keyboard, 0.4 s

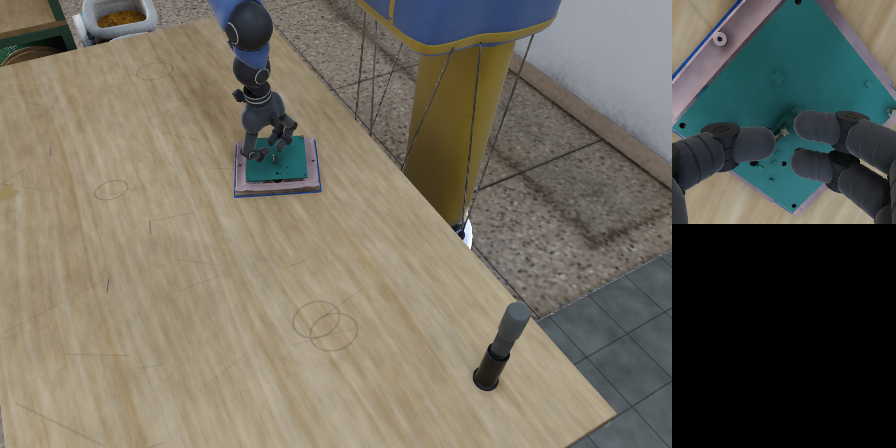R -153 861 1006, 5 98 18, 68 -16 72, 11, tips 0 -17 159, 15 16 160, -15 16 160. Base. Camera 1696, 1 75 66, 100 -1 0

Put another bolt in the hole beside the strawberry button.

> r4 w4 k10 e17 l13 x1
